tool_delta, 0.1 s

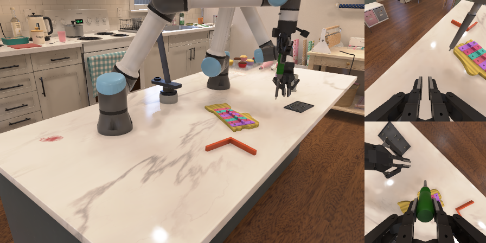R 434 223 1236, -1 100 0, 3 0 -100, 29. L 510 407 1325, -12 68 -72, -99 -6 11, 12. Camera 516, 0 39 92, 100 -1 0

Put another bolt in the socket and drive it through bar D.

R457524508500500500471 L490483492505484491500
